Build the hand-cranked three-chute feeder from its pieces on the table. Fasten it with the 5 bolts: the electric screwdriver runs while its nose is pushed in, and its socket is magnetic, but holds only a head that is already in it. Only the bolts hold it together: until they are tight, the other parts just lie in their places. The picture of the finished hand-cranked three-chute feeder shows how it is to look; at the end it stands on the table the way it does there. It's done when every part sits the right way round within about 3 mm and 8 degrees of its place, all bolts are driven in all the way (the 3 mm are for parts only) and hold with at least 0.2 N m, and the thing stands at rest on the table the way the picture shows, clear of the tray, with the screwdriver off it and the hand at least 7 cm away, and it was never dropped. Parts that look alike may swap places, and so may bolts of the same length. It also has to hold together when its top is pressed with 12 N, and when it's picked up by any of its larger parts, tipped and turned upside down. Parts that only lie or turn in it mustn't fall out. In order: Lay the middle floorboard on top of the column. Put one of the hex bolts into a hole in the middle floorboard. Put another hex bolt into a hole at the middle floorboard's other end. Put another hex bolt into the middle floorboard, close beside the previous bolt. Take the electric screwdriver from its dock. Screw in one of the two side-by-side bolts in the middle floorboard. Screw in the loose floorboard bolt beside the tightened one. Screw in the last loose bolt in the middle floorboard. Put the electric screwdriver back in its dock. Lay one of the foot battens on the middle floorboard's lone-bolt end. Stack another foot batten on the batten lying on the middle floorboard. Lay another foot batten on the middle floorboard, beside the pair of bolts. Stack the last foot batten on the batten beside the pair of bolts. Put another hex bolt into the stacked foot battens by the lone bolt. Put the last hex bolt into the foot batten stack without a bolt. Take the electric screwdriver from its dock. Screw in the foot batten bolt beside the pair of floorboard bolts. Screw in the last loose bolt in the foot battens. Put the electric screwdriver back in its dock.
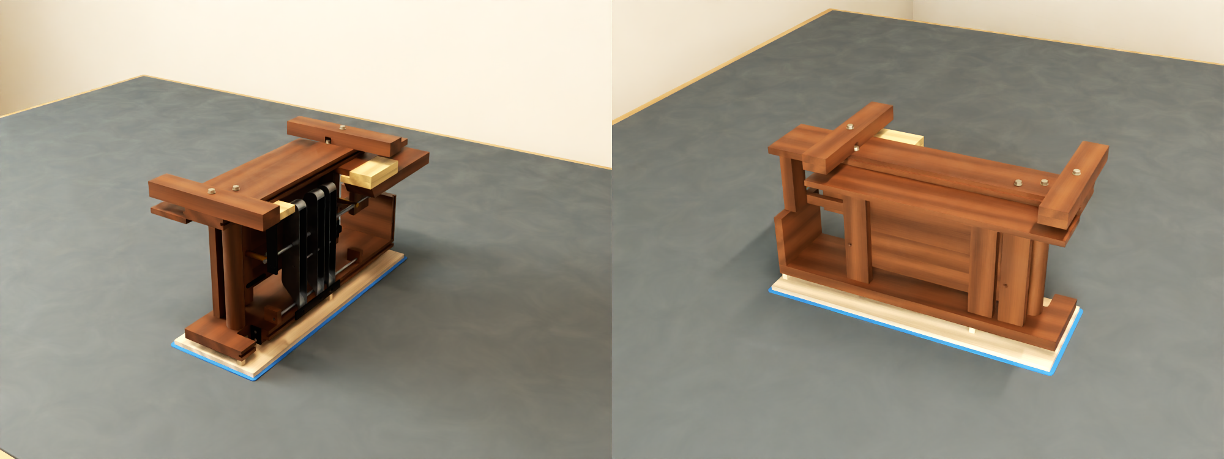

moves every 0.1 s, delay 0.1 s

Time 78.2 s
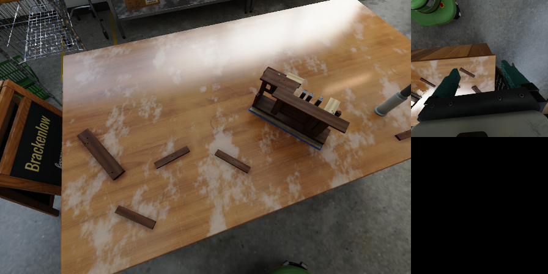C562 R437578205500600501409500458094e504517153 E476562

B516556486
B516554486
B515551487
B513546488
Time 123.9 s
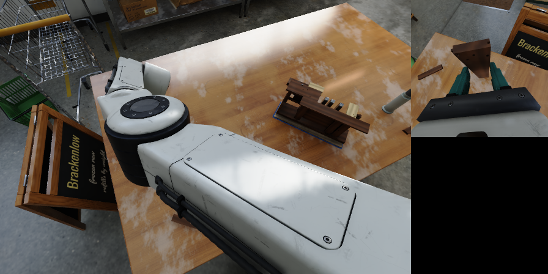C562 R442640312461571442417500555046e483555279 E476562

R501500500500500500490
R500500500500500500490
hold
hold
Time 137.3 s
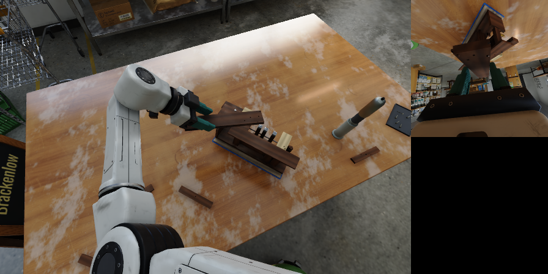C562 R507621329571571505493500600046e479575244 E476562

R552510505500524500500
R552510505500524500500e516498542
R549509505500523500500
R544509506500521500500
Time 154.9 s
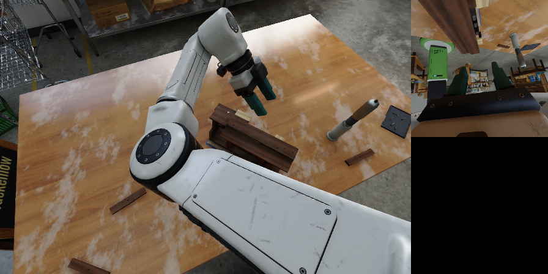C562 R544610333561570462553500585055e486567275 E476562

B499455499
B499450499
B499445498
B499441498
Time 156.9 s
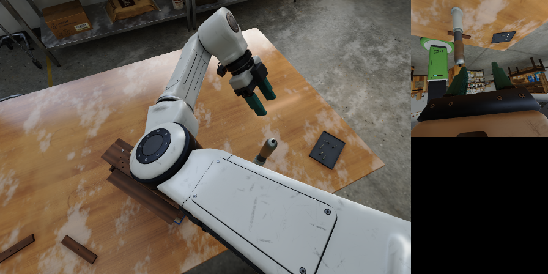C562 R544610333561570462553500585055e487567275 E476562

hold
hold
hold
hold
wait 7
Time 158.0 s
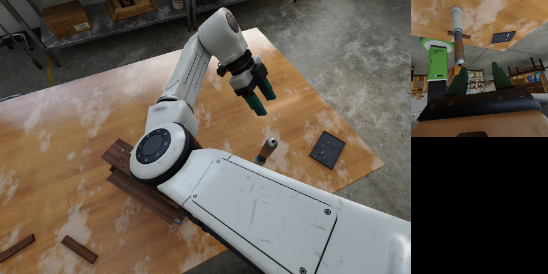C562 R544610333561570462553500585055e487567275 E476562

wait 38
R503502499501502501460
R508505497501505502460
R516510495503512504460
R526517492506520506500
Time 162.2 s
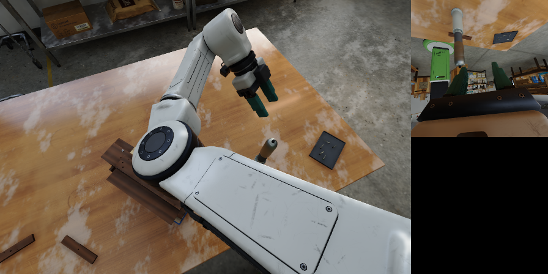C562 R545611332558571461556500583055e488568276 E476562

R534525489508525508500
R538529487510528509462e521497526
R540530488512530508500
R540530490513531507500
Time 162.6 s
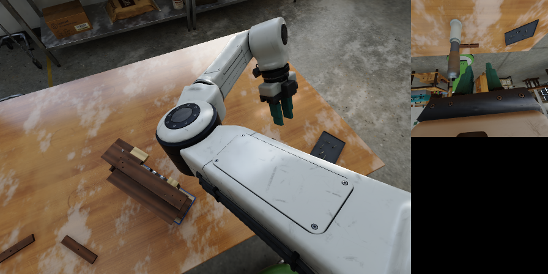C562 R559621328535581453581500559030e495567285 E476562

R541531491513531505500
R541532492513530503500e532501524
R542533492514530502500
R543531493514530500500
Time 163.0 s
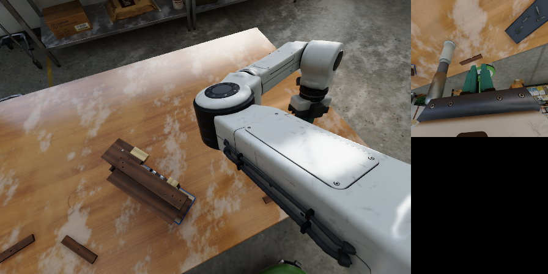C562 R576634324507591459599500517010e508567296 E476562

R544530494514530498500
R545529494514530497500
R546529494514530496500
R546528493513530494500e533505509
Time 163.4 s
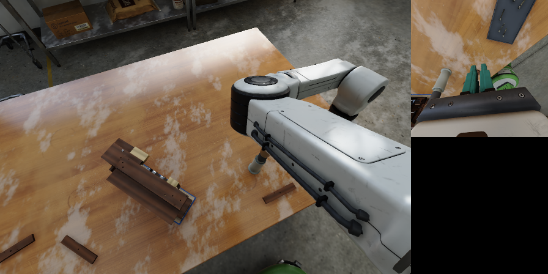C562 R597649321494598482594500467010e524570303 E476562

R541525493511527494500
R535520495509523494500
R525519496506516495500
R514520498503508497500
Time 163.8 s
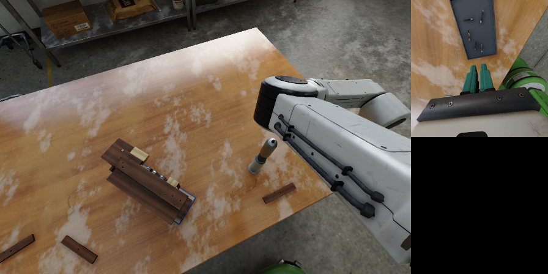C562 R614659318498600498575500434010e537573306 E476562

R506516499501503498500
R501508499
hold
hold
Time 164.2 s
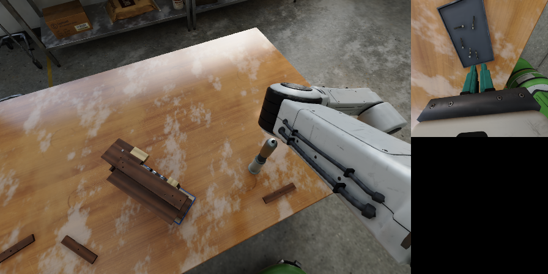C562 R616665318501600500572499431010e540576305 E476562

hold
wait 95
R500499501500502500500e502495504
R499498503500506500500e503487509
R498496505500511500500e505478514
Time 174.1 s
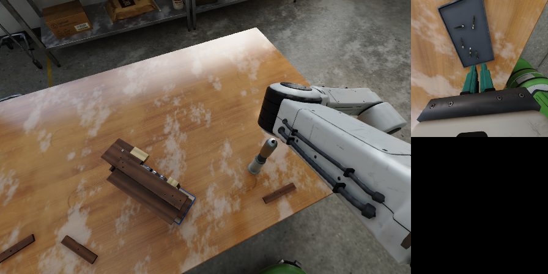C562 R616665318501600500572499430010e540575306 E476562

R496494508500514500500e507471517
R495493511500514500500e508468517
R494492512500512500500e507471515
R496494510500508500500e505479510
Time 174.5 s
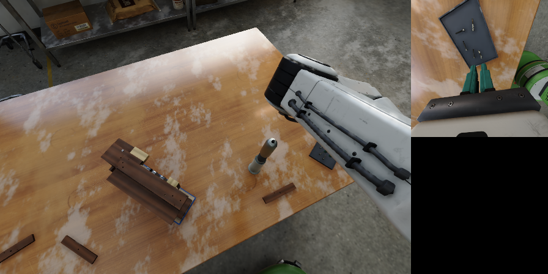C562 R614663321500600500558500418010e542564312 E476562

R498496505500504500500
hold
R500500500
hold
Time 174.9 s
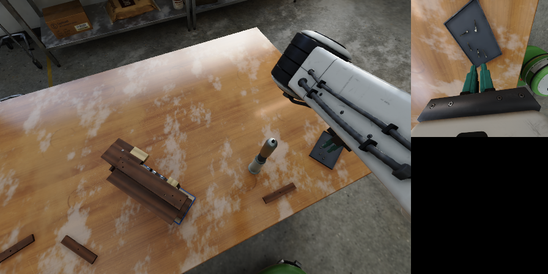C562 R613661324500600500551500414010e544558315 E476562

hold
hold
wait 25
R500504499
R500515499
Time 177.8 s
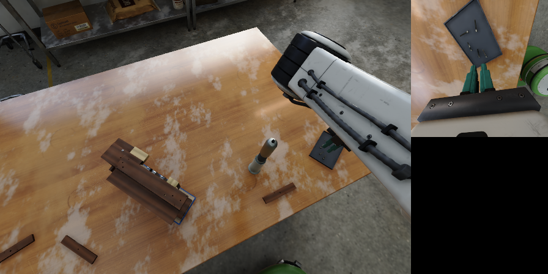C562 R613661324500600500551500414010e544558315 E476562

R500526499
R499531500e510518493
R499528501
R500516501
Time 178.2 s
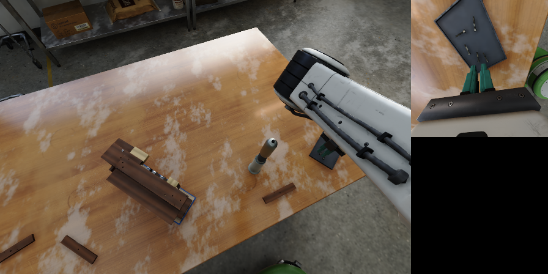C562 R613672324500600500551500414010e546564312 E476562

hold
hold
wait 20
R500501499
R501503499500499500500
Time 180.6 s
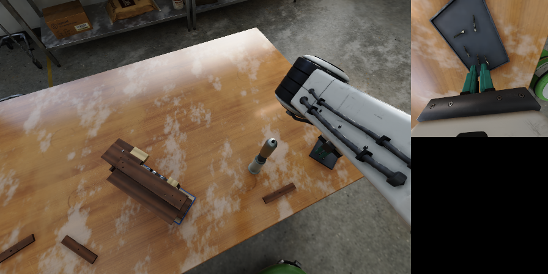C562 R613675324500600500551500414010e548567311 E476562

R501505499
R501505500
R500505501
R500504500
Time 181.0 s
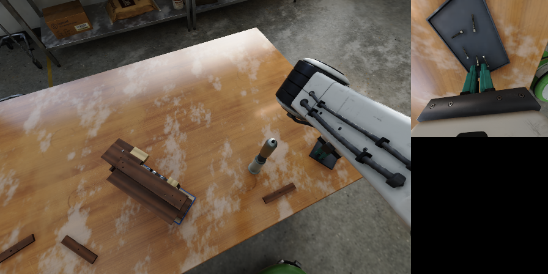C562 R613677324500600500552500415010e548568311 E476562

R500503499
hold
R500501500
R500502500
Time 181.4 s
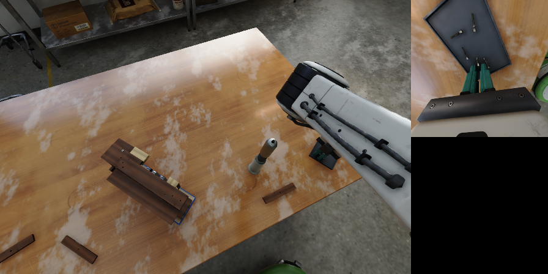C562 R613678324500600500552500415010e549569310 E476562

hold
R500501500
R500502500
R500500500
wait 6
R501499500
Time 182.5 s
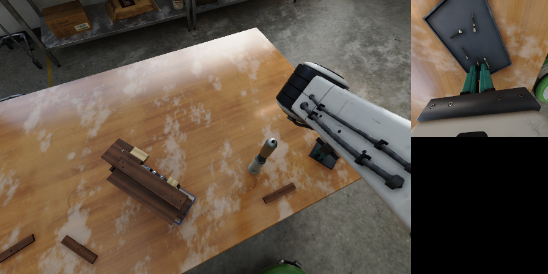C562 R613679324500600500552500415010e549570310 E476562

R501499500500500500490
R500499500
hold
hold
hold
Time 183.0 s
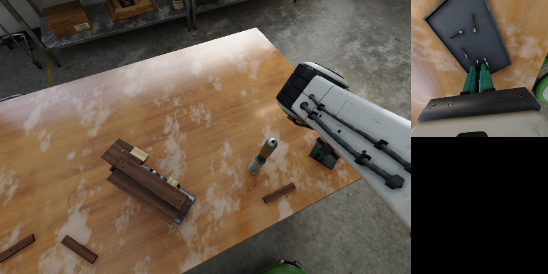C562 R613678324500600500552500415010e549569310 E476562

hold
hold
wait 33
Re497505497
Re494510494
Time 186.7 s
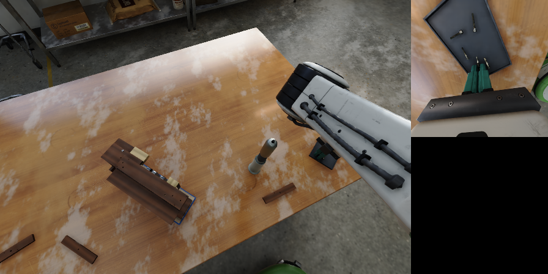C562 R613678324500600500552500415006e549569310 E476562

Re492513492
R500497500
R500492499
R498486500
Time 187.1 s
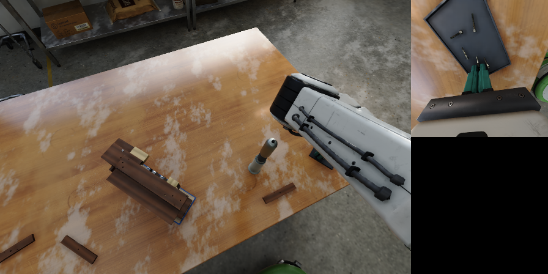C562 R613677324500600500552500415006e546573308 E476562

R496480500500498501500
R494477498499496501500
R490479497498494502500
R486480497498491503500
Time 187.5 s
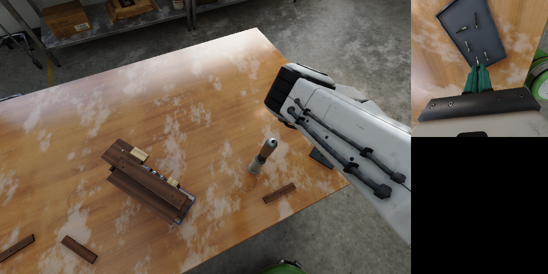C562 R612670324500600500555500416006e542569310 E476562

R483480495498489503500
R481478495497488503500
R480477496496487504500
R481477497496487504500
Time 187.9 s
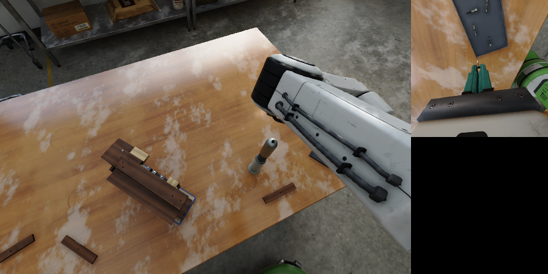C562 R605662322496600496567500425006e535565310 E476562

R481477496496487503500
R480477496496487503500
R479477495496487503500
R480477495496488503500
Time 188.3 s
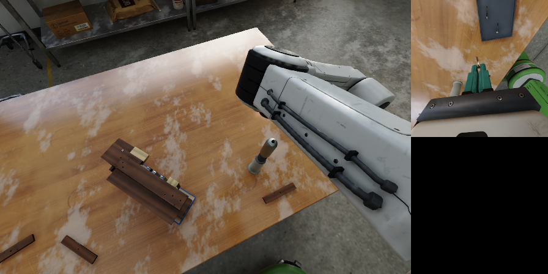C562 R596650320492599489581500442006e527560310 E476562

R481477495496488503500
R481478495496487503500
R480478494496487502500e480488495
R480477495495487502500
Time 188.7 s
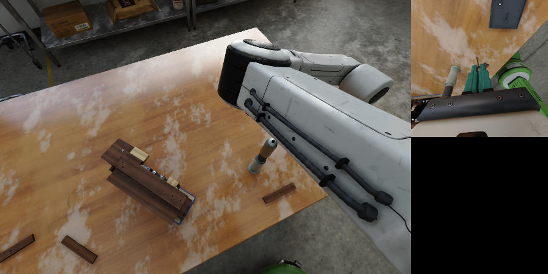C562 R587641318491598482591500458006e518556308 E476562

R481477495495487502500
R482477495495487502500
R482478495495487501500
R483478495495487501500
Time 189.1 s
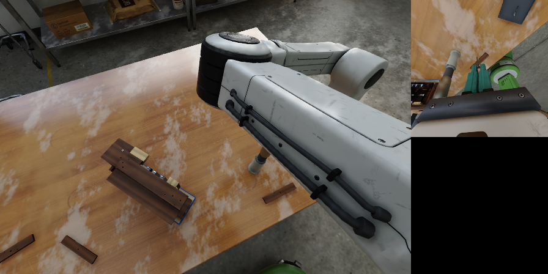C562 R579631316494596473597500476006e509551305 E476562

R483477496495487501500e481488490
R482476496496487501500
R482476495495488500500
R482477494495488500500
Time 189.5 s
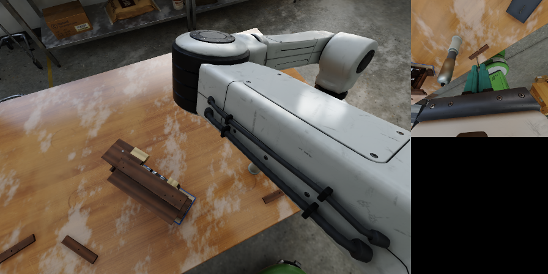C562 R571622314499594467600500496006e501547300 E476562

R483477496495487500500
R483477496495487500500
R482476496495487500500e481489485
R482476495495487500500
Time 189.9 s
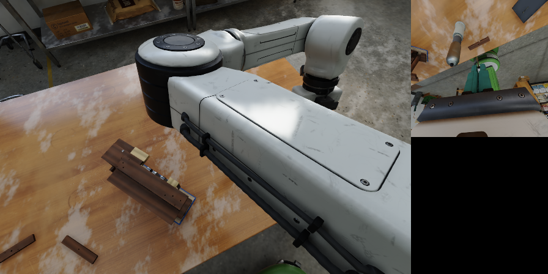C562 R564612312506592460599500515006e492544294 E476562

R483476495495487499500
R484476495495487498500
R483476496496487498500
R482477496496487499500e483489479
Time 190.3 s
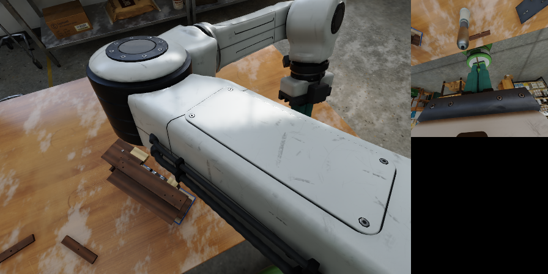C562 R558602310515589456595500531006e484540286 E476562

R481477496495486498500
R479479495494485497500
R477482495494483497500
R476486495495482497500e482498468
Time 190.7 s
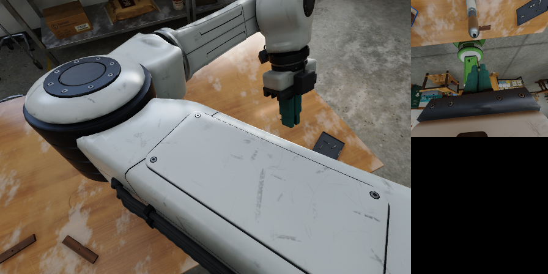C562 R549594309527585455586500550006e477538276 E476562

R476491495495482496500
R478497495495483496500
R480501496496485496500
R482505496496486496500e492508473
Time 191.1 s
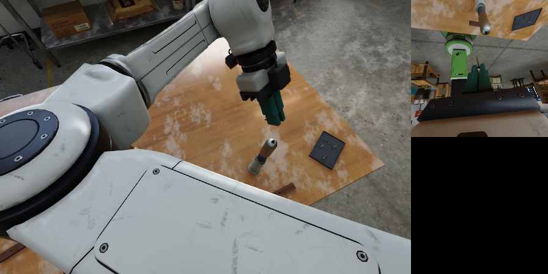C562 R538589307545579459568500573006e470538262 E476562

R482507497497487497500
R482507498497487497500
R483506498498487496500
R483507497498487496500
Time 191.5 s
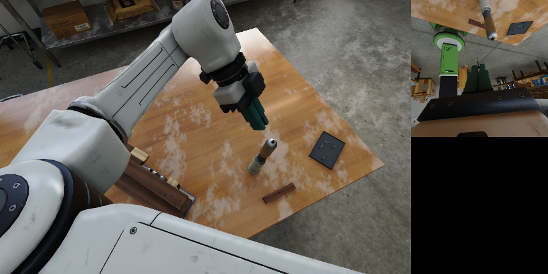C562 R530592305557575465552500585006e467542251 E476562

R483507497498487496500e497508476
R488505498498491497500
R494501499499496499500
R499500500500499500500
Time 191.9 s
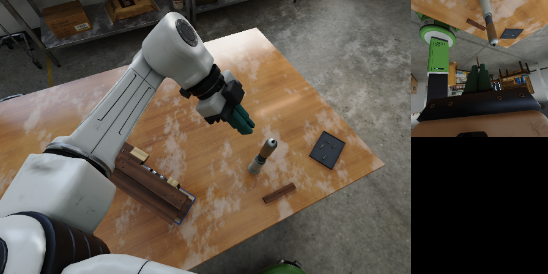C562 R524594305565571472539500592006e466546241 E476562

hold
hold
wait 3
R497501500500497499500
R490504500499492497500
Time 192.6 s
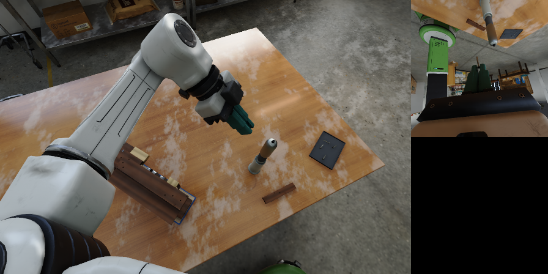C562 R524594305565571473538500593006e466546241 E476562

R484506500499488496500
R482507500499487496500
R482506499499487496500
R483506499499487495500e502508479
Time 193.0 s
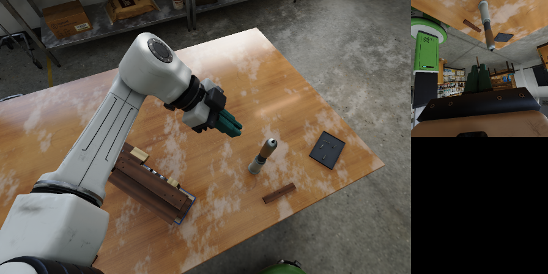C562 R518596305572567482524500597006e466550233 E476562

R483507499499487495500
R482507499499487496500
R482507499500487496500
R482506499500487496500
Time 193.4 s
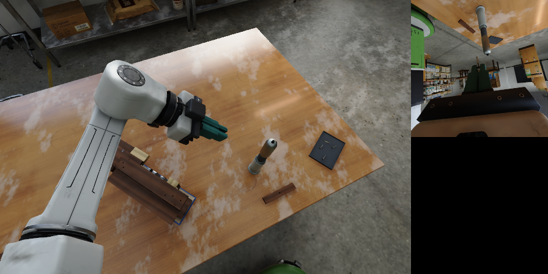C562 R511600304579562496505501600006e467554225 E476562

R481506499500487495500
R481506499500487495500e505509482
R481506499501487496500
R481507498501487496500
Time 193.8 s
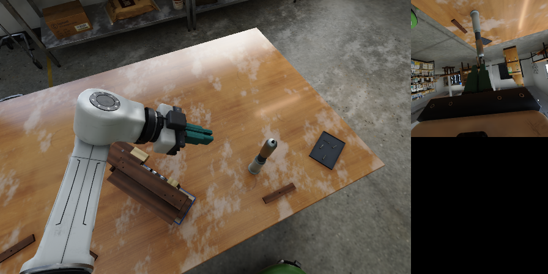C562 R502602304582556513483501599006e470559216 E476562

R481507499501487495500
R481507500501487495500
R481507500502487496500
R481507500502487496500e508509486
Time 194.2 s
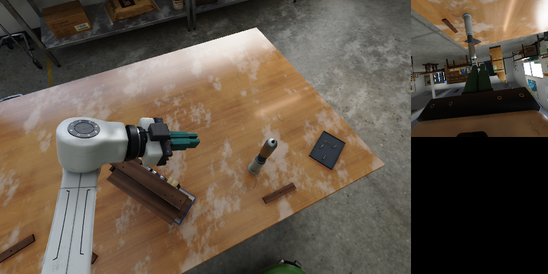C562 R493605304582549530465501594006e473564210 E476562

R481507500502487496500
R480507500502487496500
R480507499502487496500
R480506499502487497500
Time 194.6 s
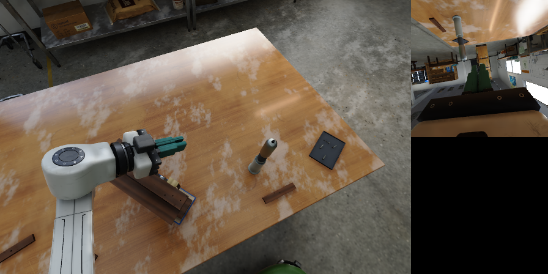C562 R486608303578544545450501586006e477569204 E476562

R480506499503487497500
R480505499503487497500e510510490
R480505499503487496500
R479506499503487497500
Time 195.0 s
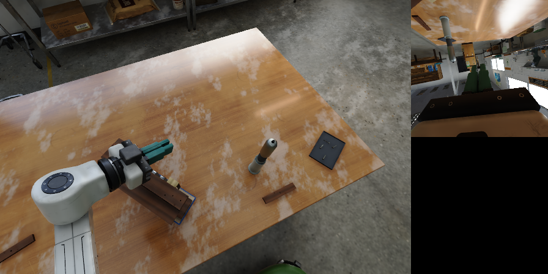C562 R476611303568538562432501574006e482574200 E476562

R479506500504487497500
R478506499504487497500
R479506499503487497500e511511494
R479507499503486497500
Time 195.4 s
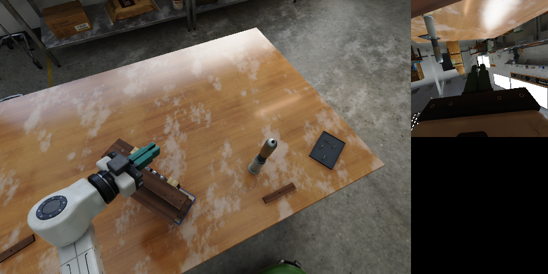C562 R468613303559532575421501562006e487580197 E476562

R479507499504487498500
R478507498504487498500
R478506498504487498500e511511497
R479505498504487498500
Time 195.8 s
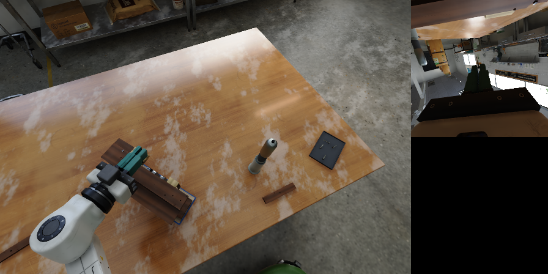C562 R457617302542525587410501543006e492585196 E476562

R478506497505487498500
R478506497505487499500
R478507497504486499500
R478507497504486499500e512511502
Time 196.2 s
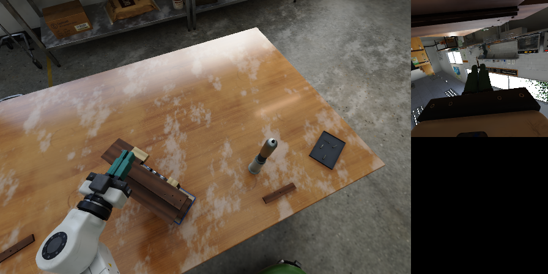C562 R448619301525518595403501525006e497590196 E476562

R479507497504487499500
R480507498504489499500
R483508499504490500500
R487509499503493500500
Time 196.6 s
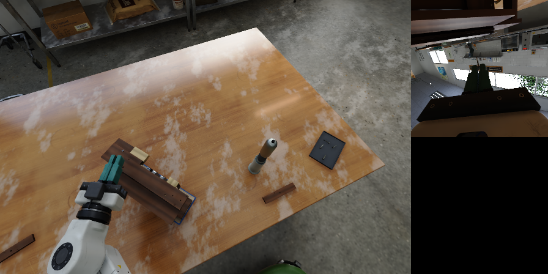C562 R439623299508512599400501508006e502595198 E476562

R492510499501495500500
R496510500e505507510
R499509501500499500500
R500506500
